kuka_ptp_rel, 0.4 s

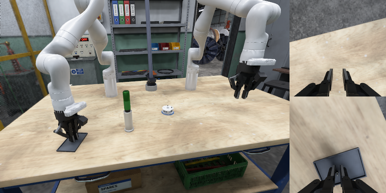R joints 0 49 24 92 -26 45 94, 558 -460 28, 0 -1 -100, 85 -52 0, 11. L joints 22 38 33 84 -21 65 28, 579 300 171, 0 0 -100, -24 -97 0, 24. Camera 1072 -216 415, -91 13 -40, 16 99 -2

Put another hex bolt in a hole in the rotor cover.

R: PTP_REL {A1 0.02, A2 0.03, A3 -0.01, A4 -0.05, A5 0.02, A6 0.03, A7 0.00}
R: GRIP(5.1)
